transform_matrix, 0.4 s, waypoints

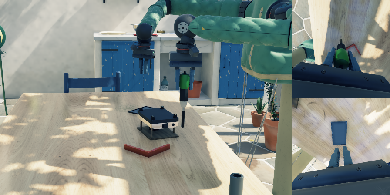R 677 -148 211, 1 0 -100, 84 -55 0, 13. L 623 567 286, 0 0 -100, 99 -10 0, 37. Camera 952 1983 593, -13 -96 -24, -99 13 2
right matrix: 0.545 0.838 0.005 0.677 0.838 -0.545 0.005 -0.148 0.007 0.002 -1.000 0.211; gripper: 0.013
left matrix: 0.103 0.995 0.000 0.623 0.995 -0.103 0.004 0.567 0.004 0.000 -1.000 0.286; gripper: 0.037

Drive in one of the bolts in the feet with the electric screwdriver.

right matrix: 0.545 0.839 0.006 0.677 0.839 -0.545 0.004 -0.148 0.007 0.003 -1.000 0.212
left matrix: 0.103 0.995 0.000 0.665 0.995 -0.103 0.002 0.417 0.002 -0.001 -1.000 0.277; gripper: 0.001
